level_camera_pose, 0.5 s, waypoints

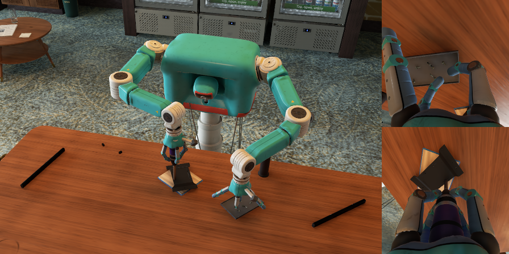R -56 1013 1201, 1 100 0, -95 1 -31, 27, tips 0 -18 123, 20 0 122, 0 22 122, -20 0 122. L 191 1111 1047, 0 100 0, -30 0 -96, 15, tips 0 14 111, 96 0 109, 0 -14 111, -97 0 108. Base. Camera 1156, 0 58 81, 100 -1 0
R486753550501600500405501469027t500500500i500500500m500500500r500500500 L548778512500600500470500404015t500500500i500500500m500500500r500500500 B500500500

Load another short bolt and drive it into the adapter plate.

R486754550501600500405501469013t499523486i464510473m497459467r539509467 L548778512500600500470500404014m500501500 B499500499
